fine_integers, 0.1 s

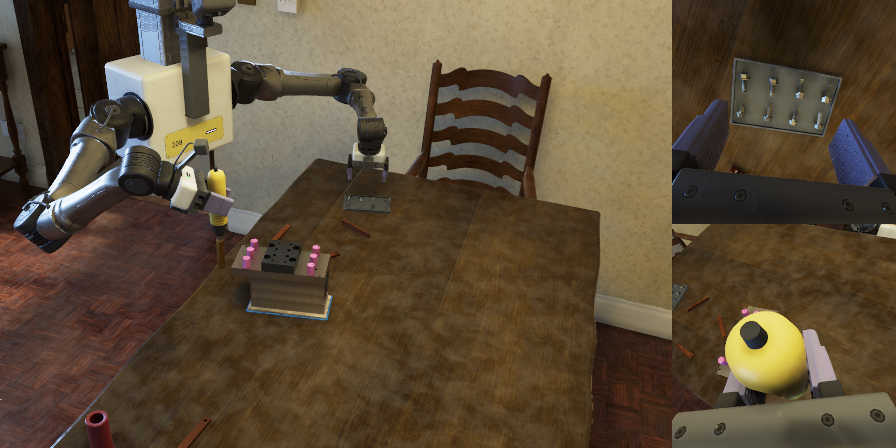R 586 -339 376, 51 72 -47, 82 -57 0, 35. L 404 403 106, -15 21 -97, 82 58 0, 94. Base. Camera 1512 -1136 1046, -54 67 -51, 77 64 4
58580,-33896,37600,-20845,-10889,-12510,3515,40354,40326,10558,-13330,-25763,-1699,9395,0,0,0

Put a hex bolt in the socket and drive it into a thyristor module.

57784,-30057,38400,-20001,-11820,-12006,1963,40384,40277,10555,-13335,-25772,-1692,9395,-2,0,0
